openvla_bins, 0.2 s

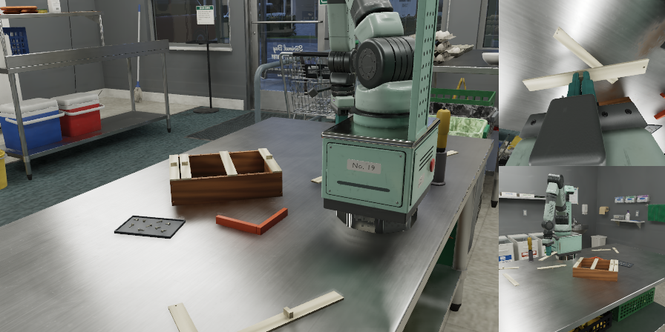R 284 -98 1501, 3 95 31, 6 31 -95, 7. Camera 513, -3 -95 -31

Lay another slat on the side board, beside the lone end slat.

92 128 117 128 124 126 0
